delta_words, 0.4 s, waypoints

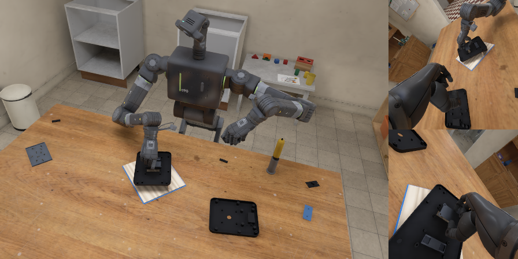R -125 1034 947, -6 100 2, 7 2 -100, 15, tips 17 26 107, 18 66 108, 6 44 66, -10 42 58, -21 41 53. L 224 835 913, 0 100 0, 97 0 24, 13, tips 18 -27 106, 17 -67 108, 7 -44 74, -10 -40 66, -21 -39 60. Base. Camera 1126, 5 65 76, 100 -7 0

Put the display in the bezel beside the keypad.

R right 2 down 17 near 2 tipaway 0 close 15t500502499i501495498m500500500r500500500l500500500 L left 1 tipaway 0 close 1t500500501i500500500m500500500r500500499l500500500 B500500500
